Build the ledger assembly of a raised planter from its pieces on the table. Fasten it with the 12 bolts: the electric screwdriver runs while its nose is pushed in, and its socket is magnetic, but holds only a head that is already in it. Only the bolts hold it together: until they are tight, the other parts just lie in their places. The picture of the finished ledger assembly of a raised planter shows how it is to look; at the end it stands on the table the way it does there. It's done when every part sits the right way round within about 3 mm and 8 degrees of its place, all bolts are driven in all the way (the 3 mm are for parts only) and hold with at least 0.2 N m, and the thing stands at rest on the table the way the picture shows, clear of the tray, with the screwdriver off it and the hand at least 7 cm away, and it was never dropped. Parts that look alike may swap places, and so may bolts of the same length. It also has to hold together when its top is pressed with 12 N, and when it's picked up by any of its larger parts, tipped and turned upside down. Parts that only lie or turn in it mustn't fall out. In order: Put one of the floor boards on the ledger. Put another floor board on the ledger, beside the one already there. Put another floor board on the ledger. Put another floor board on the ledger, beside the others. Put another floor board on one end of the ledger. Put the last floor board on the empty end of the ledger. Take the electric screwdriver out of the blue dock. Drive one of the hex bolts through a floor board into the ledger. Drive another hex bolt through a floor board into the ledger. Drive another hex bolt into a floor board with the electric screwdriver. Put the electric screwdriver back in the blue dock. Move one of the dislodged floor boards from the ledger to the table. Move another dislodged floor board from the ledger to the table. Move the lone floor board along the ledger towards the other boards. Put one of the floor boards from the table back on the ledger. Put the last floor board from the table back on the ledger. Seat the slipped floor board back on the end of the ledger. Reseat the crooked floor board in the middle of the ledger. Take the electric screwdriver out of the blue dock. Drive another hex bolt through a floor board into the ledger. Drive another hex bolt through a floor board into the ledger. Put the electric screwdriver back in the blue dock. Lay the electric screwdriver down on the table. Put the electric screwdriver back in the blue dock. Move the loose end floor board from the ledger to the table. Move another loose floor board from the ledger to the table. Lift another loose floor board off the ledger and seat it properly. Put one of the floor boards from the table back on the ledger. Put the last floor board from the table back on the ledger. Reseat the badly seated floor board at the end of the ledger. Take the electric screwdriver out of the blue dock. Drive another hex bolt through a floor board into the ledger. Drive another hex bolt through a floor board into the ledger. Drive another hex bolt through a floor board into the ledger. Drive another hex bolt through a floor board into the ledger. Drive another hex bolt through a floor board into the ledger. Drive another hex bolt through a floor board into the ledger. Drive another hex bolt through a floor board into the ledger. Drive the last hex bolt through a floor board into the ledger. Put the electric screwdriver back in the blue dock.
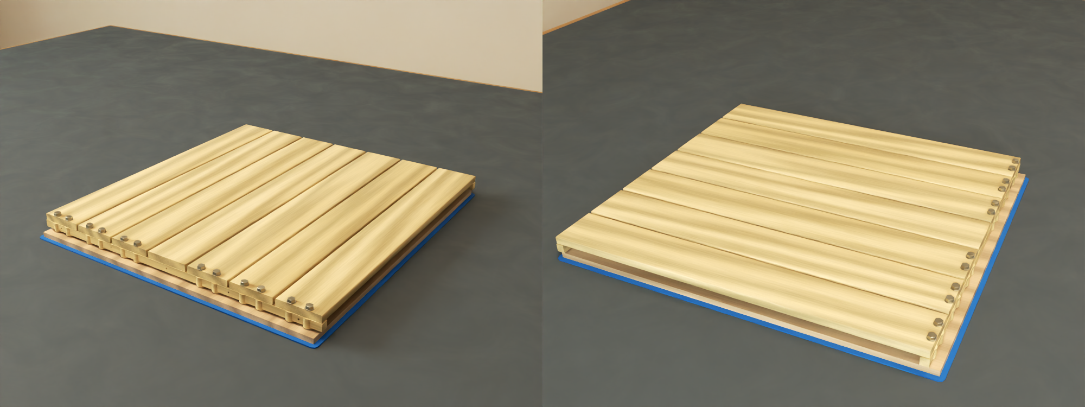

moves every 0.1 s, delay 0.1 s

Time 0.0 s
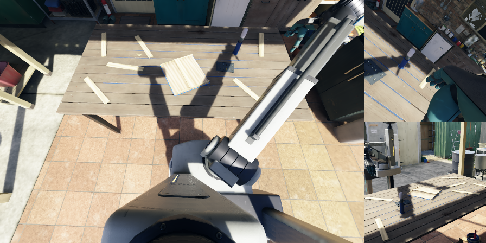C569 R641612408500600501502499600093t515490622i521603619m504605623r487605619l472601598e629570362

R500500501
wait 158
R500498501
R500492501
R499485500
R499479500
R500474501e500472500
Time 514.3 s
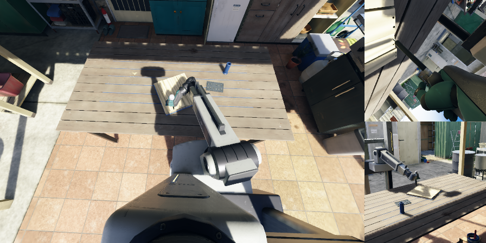C569 R466684358401510497505524403000t536563603i519531573m505529574r492526569l480527571e519659363

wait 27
Rl503499477
hold
hold
hold
hold
hold
hold
hold
Rr500504486
hold
Ri500499496
hold
R502500500
R502499499
R502499499
Rr499503485
Ri501499497
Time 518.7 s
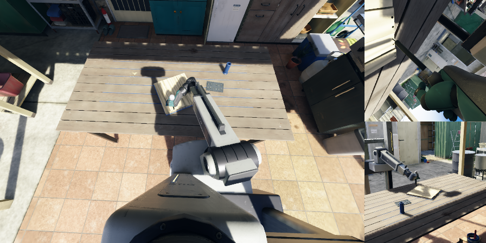C569 R466684357401510497505524403000t536563603i519531574m505529574r492526569l480528571e519659362

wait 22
Ri501498497
hold
hold
hold
Ri501499496
hold
hold
hold
hold
Rr499503484
hold
R502500501
R502501501
R501502501
R501502501
R502502500
R502502500
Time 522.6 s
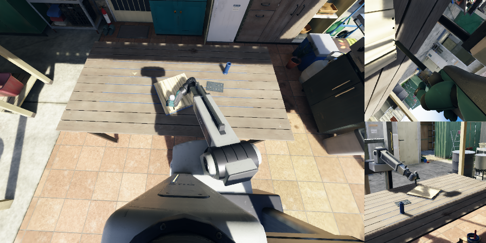C569 R466685357401510497505524403000t536563603i519531574m505529574r491526569l480527571e519659363

R501503500l503499477
R500503501
R500503501
R500503502
hold
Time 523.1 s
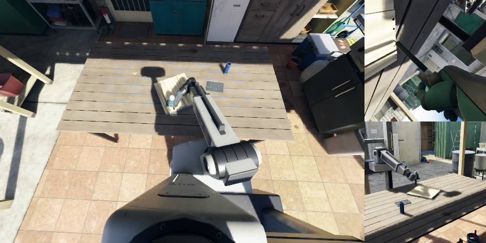C569 R466685357401511497506524403000t536563603i519531574m505529574r491526569l480527571e519659363

hold
R501503501r500503485
hold
hold
hold
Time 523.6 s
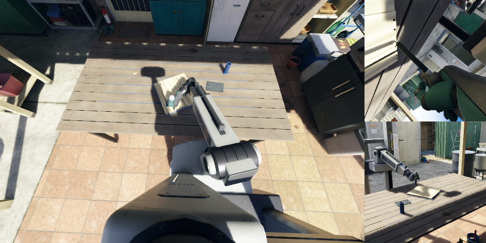C569 R466686357401512497506524403000t536563603i519531574m505529574r491526569l480527571e519659363

R501500501500500501500
hold
hold
hold
hold
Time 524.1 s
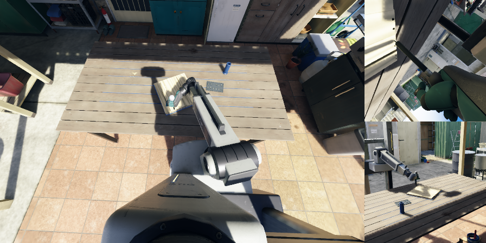C569 R466685357401512497506524403000t536564603i519531574m505529574r492526569l480527571e519659363

Rr500503484
hold
R501500502
R501499502
R501499501
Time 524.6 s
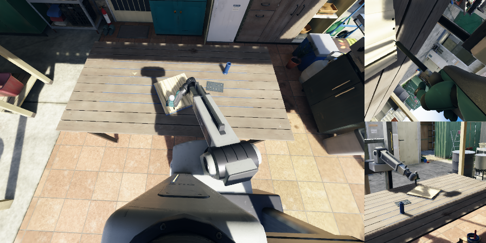C569 R466685358401512497506524403000t536563603i519531574m505529574r492526569l480527571e519659363

R502498501
R502498501
R502497501
R501496501500500501500
hold
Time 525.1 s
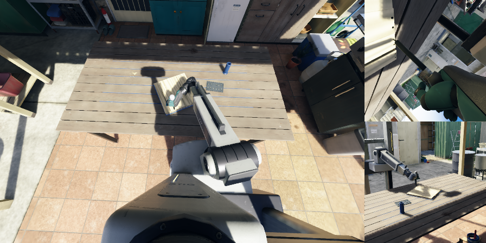C569 R466684357401511497505524403000t536564603i519531574m505529574r492526569l480527571e519658363

hold
R501499500
hold
hold
hold
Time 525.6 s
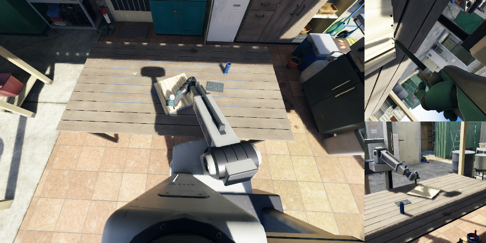C569 R466683357401510497505524403000t536563603i519531574m505529574r492526569l480527571e519658363

hold
hold
Ri500500496
hold
hold
Rr499503485
Ri501499496
hold
hold
hold
Ri501498497
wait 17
Ri501499496
hold
hold
hold
R501499500
R500499499
Rr500503485
R501500500
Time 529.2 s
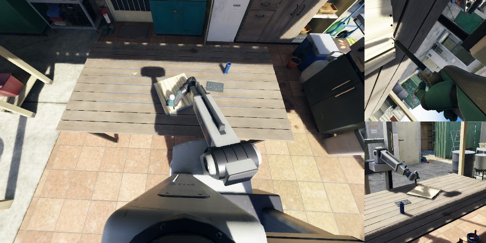C569 R466683357401510497505524403000t536564603i519532573m505529574r492526569l480527571e519658362

Ri501498496
hold
hold
hold
hold
hold
Rr499503485
hold
hold
hold
hold
Ri501499496
hold
hold
hold
hold
hold
hold
hold
hold
Ri500499496
hold
hold
hold
hold
hold
hold
Ri501499496
hold
hold
Ri501499497
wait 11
R500499500
R500500500
R500501500
R500501501
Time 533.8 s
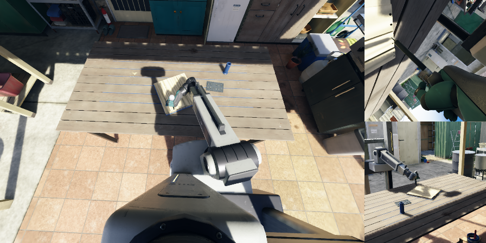C569 R466684357401510497505524403000t536564603i519532573m505529574r492526569l480527571e519658362

R500501502
R500502501
R500502501
R500502501
R501502500
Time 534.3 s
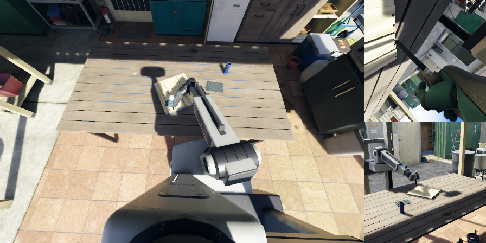C569 R465685357401510497505524403000t536564603i519532573m505529574r492526569l480527571e518659362

R501502500
R501502501
R501502501
R501502501
R500502501
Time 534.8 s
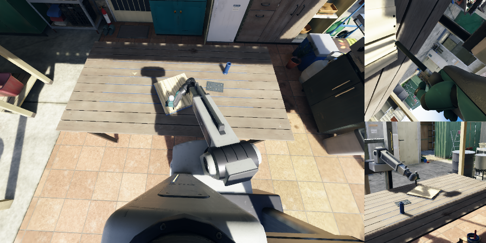C569 R465685357401511497505524403000t536564603i519532573m505529574r491526569l480527571e518660362

R501502501
hold
Rr500503485
hold
R501502501
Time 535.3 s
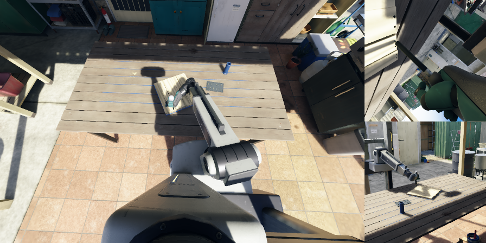C569 R465686357401511497505524403000t536564603i519532573m505529574r492526569l480527571e518660363

Ri502498497
hold
R501502501
hold
Ri501499496
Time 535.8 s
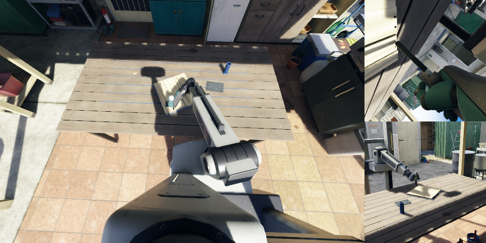C569 R465686357401511497505524403000t536564603i520531574m505529574r492526569l480527571e518660363

hold
Ri500499496
R502501501
hold
R501502501
